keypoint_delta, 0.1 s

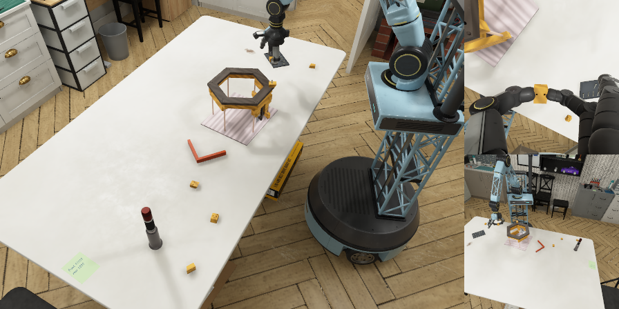R 195 976 1533, 0 100 5, -13 -5 99, 16, tips 0 -23 158, 30 111 168, 0 17 160, -30 110 167. Base. Camera 1154, 0 73 68, 100 0 0

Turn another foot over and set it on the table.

R526536529497499516512500486t500502500i500500500m500497499r500501500 B500500500
